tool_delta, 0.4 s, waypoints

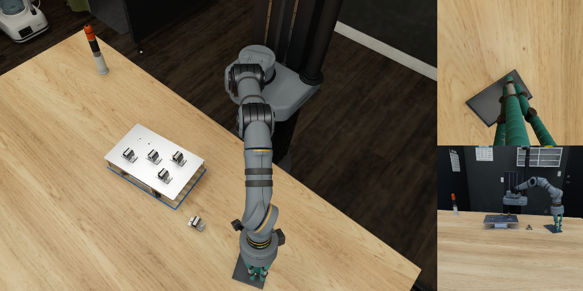R 115 1059 264, 6 98 -20, -14 -19 -97, 17. Base. Camera 1080, 0 83 56, 100 0 0

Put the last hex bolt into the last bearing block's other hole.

R501502492496514501500 B500500500
